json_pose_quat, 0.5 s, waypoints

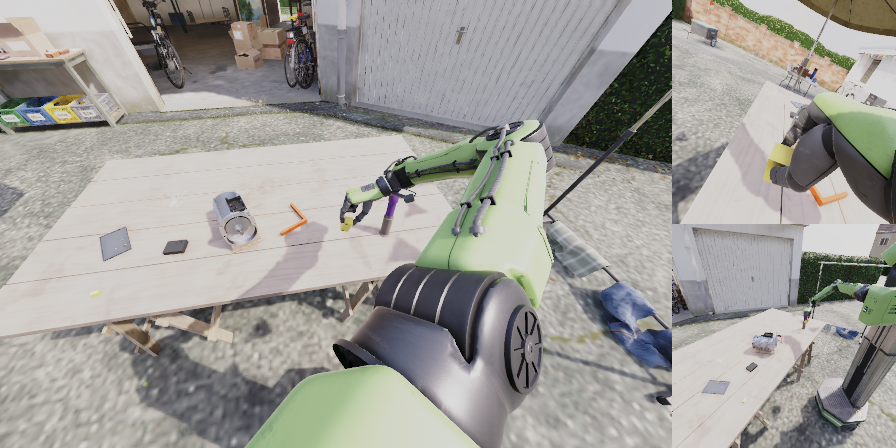R 384 -432 226, 11 40 -91, 67 65 36, 11, tips 15 29 124, 15 66 125, 6 45 64, -10 43 57. Base. Head -48 50. Camera 102 -58 765, 43 -48 -77, -74 -67 0
{"arm": {"position": [0.384, -0.432, 0.226], "rotation": [0.023, -0.363, -0.908, -0.210], "gripper": 0.011, "thumb": [0.015, 0.029, 0.124], "index": [0.015, 0.066, 0.125], "middle": [0.006, 0.045, 0.064], "ring": [-0.010, 0.043, 0.057]}, "base": [0.000, 0.000, 0.000], "head": [-0.838, 0.871]}

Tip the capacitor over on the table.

{"arm": {"position": [0.378, -0.416, 0.198], "rotation": [-0.136, -0.311, -0.905, -0.257], "gripper": 0.000, "thumb": [0.016, 0.037, 0.122], "index": [0.016, 0.059, 0.123], "middle": [0.006, 0.044, 0.064]}, "head": [-0.836, 0.872]}
